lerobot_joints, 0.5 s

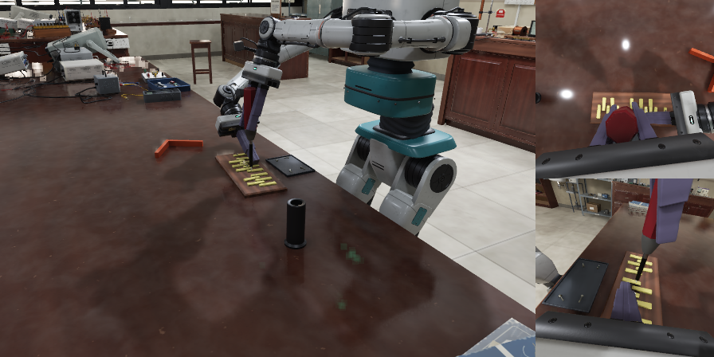R joints 58 37 -78 75 -57 53 -81, 498 -33 34, -4 81 -58, 100 6 0, 0. L joints 92 11 -92 87 -106 86 -98, 533 3 158, 32 3 -95, 9 -100 0, 33. Torso joints 335. Base. Camera 973 1037 489, -40 -82 -40, -90 44 0
{"right_j1.pos": 57.7, "right_j2.pos": 36.6, "right_j3.pos": -78.1, "right_j4.pos": 75.2, "right_j5.pos": -56.8, "right_j6.pos": 53.1, "right_j7.pos": -80.9, "right_grip.pos": 0, "left_j1.pos": 92.2, "left_j2.pos": 11.1, "left_j3.pos": -92.3, "left_j4.pos": 87.0, "left_j5.pos": -106.4, "left_j6.pos": 85.7, "left_j7.pos": -98.0, "left_grip.pos": 26, "t1.pos": 335.3, "forward.pos": 0.0, "left.pos": 0.0, "turn_left.pos": 0.0}

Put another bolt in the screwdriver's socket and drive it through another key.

{"right_j1.pos": 57.7, "right_j2.pos": 36.6, "right_j3.pos": -78.2, "right_j4.pos": 75.2, "right_j5.pos": -57.0, "right_j6.pos": 53.0, "right_j7.pos": -80.9, "right_grip.pos": 0, "left_j1.pos": 91.8, "left_j2.pos": 11.2, "left_j3.pos": -92.5, "left_j4.pos": 87.2, "left_j5.pos": -106.8, "left_j6.pos": 85.3, "left_j7.pos": -97.8, "left_grip.pos": 0, "t1.pos": 335.4, "forward.pos": 0.0, "left.pos": 0.1, "turn_left.pos": 0.0}
